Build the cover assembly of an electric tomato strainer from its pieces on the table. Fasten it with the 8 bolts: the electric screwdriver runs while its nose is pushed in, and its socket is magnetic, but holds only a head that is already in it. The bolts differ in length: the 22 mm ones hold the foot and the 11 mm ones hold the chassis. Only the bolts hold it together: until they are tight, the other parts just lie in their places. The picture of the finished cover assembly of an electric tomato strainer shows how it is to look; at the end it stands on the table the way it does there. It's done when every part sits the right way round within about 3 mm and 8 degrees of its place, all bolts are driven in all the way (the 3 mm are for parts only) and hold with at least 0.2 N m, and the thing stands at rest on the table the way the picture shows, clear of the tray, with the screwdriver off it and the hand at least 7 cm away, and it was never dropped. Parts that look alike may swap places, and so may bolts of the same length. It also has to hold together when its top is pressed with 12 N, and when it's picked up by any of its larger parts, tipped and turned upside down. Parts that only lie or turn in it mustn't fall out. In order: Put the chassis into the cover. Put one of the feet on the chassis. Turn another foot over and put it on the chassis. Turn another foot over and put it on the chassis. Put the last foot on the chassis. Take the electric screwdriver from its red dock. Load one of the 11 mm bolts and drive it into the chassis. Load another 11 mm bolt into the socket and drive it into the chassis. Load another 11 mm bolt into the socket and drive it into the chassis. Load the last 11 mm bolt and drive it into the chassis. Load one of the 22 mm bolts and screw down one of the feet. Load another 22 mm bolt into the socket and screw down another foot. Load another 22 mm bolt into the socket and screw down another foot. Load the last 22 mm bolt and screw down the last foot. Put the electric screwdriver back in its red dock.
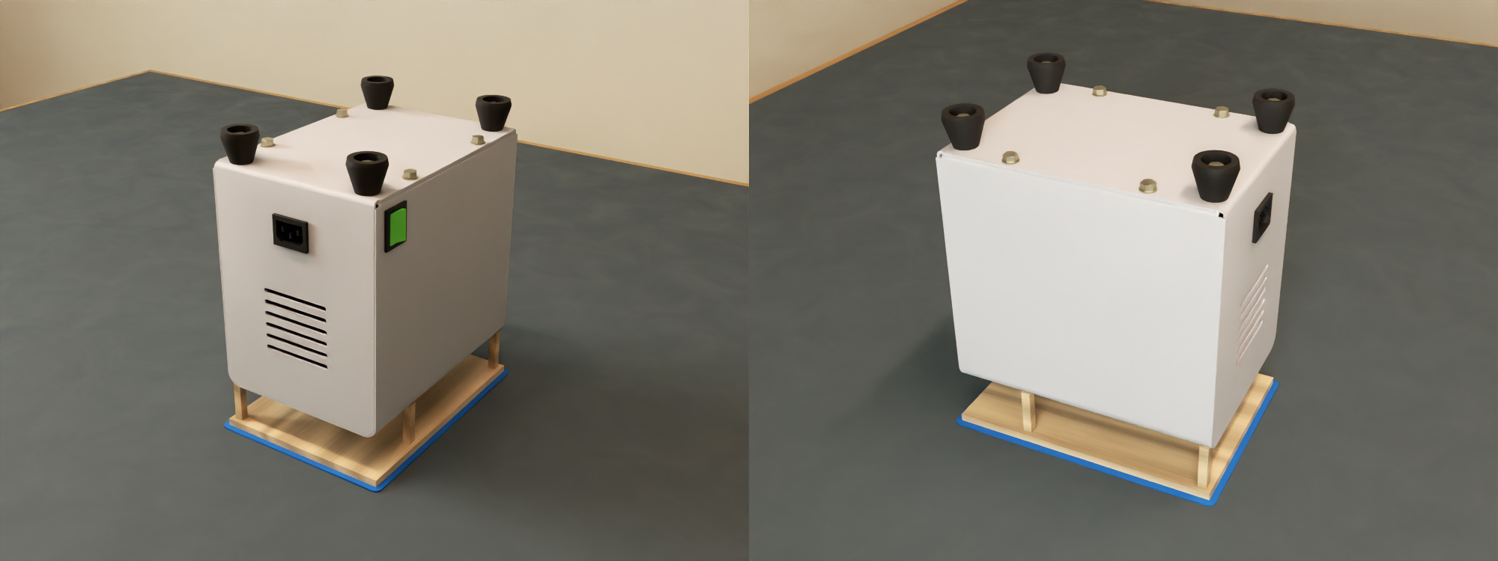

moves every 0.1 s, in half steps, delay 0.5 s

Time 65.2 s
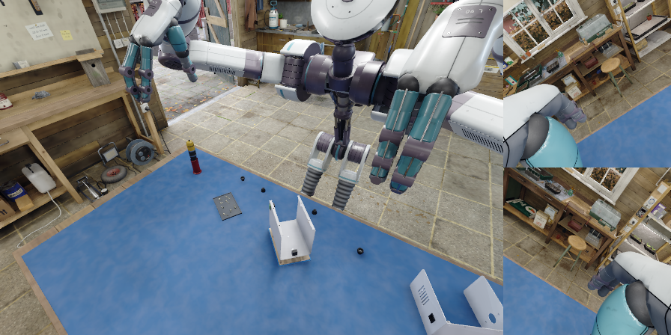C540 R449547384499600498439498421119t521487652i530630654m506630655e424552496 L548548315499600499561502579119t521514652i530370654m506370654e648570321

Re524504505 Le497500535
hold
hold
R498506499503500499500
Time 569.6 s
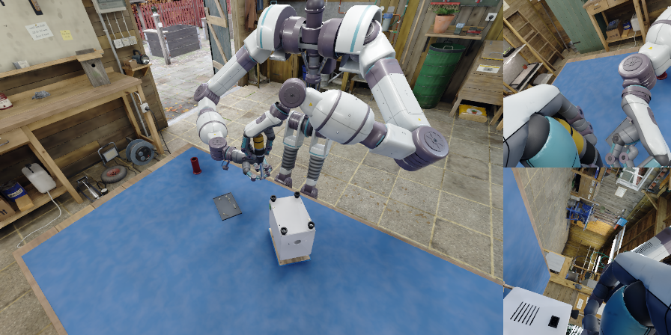C540 R504662425537519409593488535000t524550633i528567635m509556578e431633571 L501630426504600501599496512027t522468653i533422655m509419654e628616401

hold
hold
L500496500
hold
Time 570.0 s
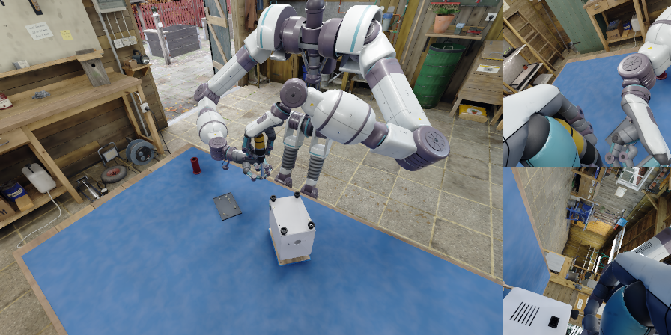C540 R504662426537519409593488535000t524550633i528567635m509556578e431633571 L502630427504600501599496512027t522468653i533422655m509419654e628616401

Le494514506
Rt501503499
hold
Rt501502500i501497498m500500501 L500494500500502500500
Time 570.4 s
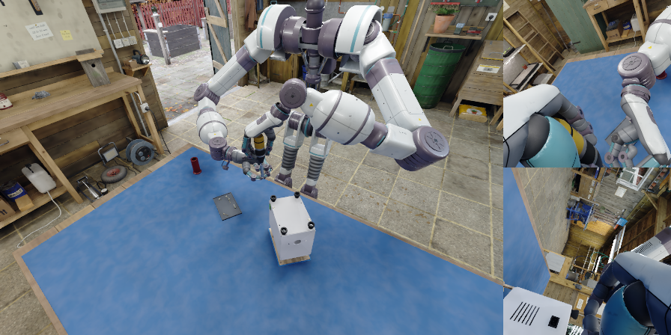C540 R504662425537519409593488535000t524550633i528567635m509556578e431633571 L501630426504600501599496512027t522468653i533422655m509419654e628616401

Rm500499503 L500496500
Rm500499504 L500498500500500500500i498514495
R502506501t501502499i501496497m500499502
R502512501m500500499
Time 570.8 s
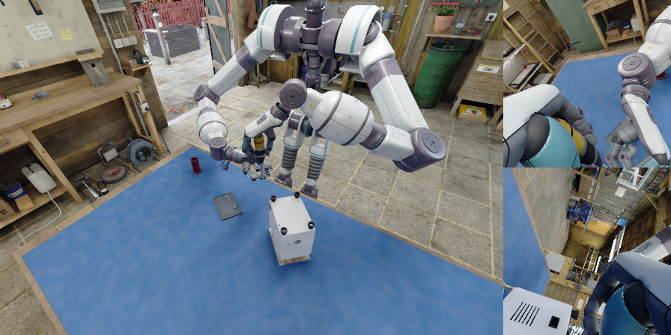C540 R504662426537519409593488535000t524550633i528567635m509556578e431633571 L501630426504600501599496512027t522468653i533422655m509419654e628618402

R500518500
R500520500t500502499i499499500 Lt503470490
R500524500
R502526501i500499500
